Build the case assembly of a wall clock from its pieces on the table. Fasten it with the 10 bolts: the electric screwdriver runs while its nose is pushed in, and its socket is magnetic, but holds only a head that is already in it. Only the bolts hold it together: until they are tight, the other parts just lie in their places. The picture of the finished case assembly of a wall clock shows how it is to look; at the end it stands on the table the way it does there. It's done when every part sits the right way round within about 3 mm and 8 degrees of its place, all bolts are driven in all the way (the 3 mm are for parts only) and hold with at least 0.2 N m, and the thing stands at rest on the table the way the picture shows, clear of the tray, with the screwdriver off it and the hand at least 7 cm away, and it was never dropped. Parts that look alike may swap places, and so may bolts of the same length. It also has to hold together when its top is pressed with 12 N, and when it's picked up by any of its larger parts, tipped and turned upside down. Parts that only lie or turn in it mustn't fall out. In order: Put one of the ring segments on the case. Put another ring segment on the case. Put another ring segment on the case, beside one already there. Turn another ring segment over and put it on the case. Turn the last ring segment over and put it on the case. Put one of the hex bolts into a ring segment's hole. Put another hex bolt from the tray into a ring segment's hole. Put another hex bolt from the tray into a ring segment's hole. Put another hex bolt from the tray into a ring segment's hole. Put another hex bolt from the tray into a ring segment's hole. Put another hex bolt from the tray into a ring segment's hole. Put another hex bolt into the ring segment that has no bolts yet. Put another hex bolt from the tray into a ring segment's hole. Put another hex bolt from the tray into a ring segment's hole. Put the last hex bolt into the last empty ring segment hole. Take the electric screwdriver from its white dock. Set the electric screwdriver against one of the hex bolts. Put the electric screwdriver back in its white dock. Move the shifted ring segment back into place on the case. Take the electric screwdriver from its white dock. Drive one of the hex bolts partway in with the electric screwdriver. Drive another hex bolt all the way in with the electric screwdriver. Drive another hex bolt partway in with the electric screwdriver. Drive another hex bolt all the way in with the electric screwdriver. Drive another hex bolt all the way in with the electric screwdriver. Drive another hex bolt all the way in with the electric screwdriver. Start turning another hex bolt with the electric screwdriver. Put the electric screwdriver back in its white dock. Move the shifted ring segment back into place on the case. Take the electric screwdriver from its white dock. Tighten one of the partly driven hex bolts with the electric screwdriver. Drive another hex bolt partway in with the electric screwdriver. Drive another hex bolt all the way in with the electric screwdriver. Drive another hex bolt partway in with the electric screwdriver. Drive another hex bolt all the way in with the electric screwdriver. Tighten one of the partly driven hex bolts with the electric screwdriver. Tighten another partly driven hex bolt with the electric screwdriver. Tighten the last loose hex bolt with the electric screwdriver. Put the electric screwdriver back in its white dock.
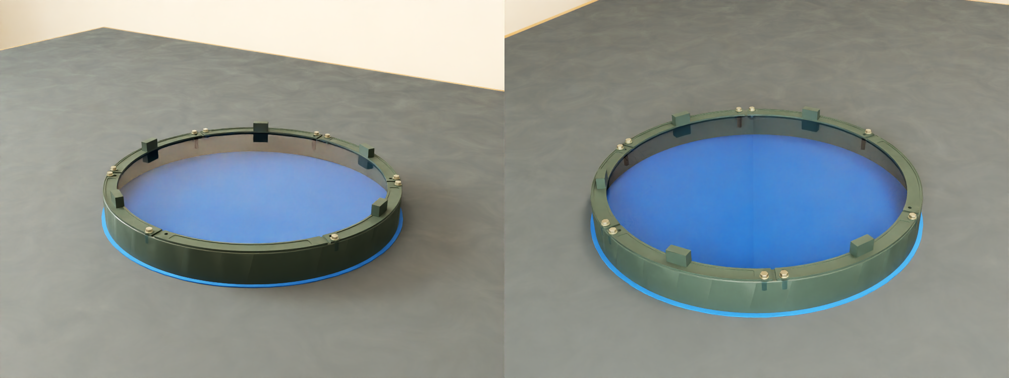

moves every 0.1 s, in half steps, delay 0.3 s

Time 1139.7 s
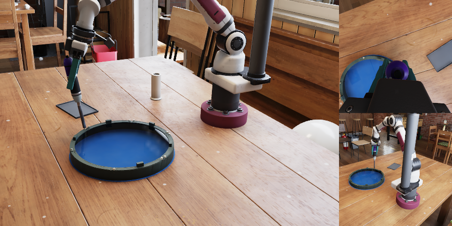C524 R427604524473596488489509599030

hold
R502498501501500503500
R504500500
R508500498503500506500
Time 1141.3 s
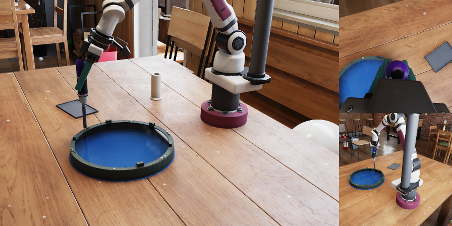C524 R433603522456590494488502599030

hold
hold
hold
hold
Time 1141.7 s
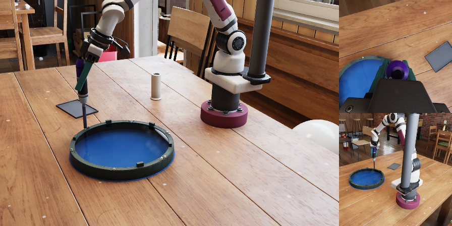C524 R433603522457590493488502599030

R500506500
R500508500
hold
R500508500
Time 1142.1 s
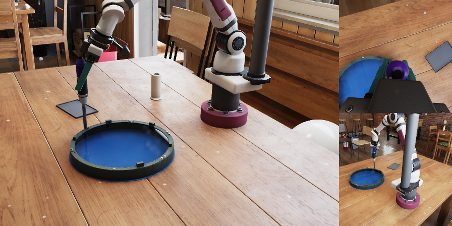C524 R433603522457590493488502599030

hold
hold
hold
hold
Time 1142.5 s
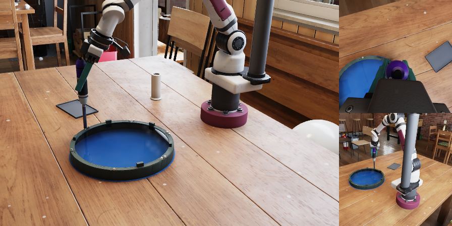C524 R433604522456590493488502599030

hold
hold
hold
R500508500
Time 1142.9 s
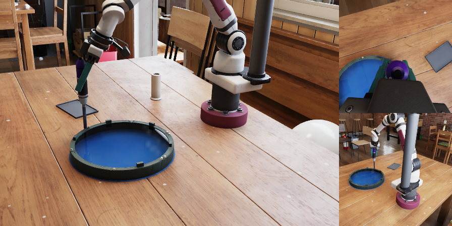C524 R433604522456590493488502599030

hold
hold
hold
hold
